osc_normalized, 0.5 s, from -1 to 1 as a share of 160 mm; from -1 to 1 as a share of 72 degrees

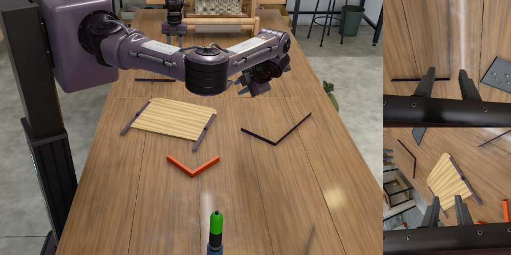R 485 -253 1016, 0 71 -71, 0 -71 -71, 25. L 584 382 895, -1 0 -100, 77 -64 -1, 40. Base. Camera -245 -1170 1655, 42 71 -57, 86 -51 0

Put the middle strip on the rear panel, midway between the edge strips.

[0.000, 0.000, 0.000, 0.000, 0.000, 0.000, 0.55, 0.122, 0.096, -0.065, -0.003, 0.000, 0.082, 0.28, 0.000, 0.000, 0.000]
